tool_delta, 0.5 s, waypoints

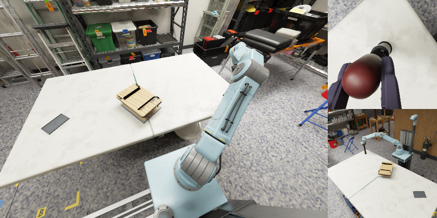R 545 471 677, 47 88 -4, -10 0 -99, 34. Base. Camera 687, 0 78 62, 100 0 0

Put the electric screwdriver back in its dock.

R498501506500500500491
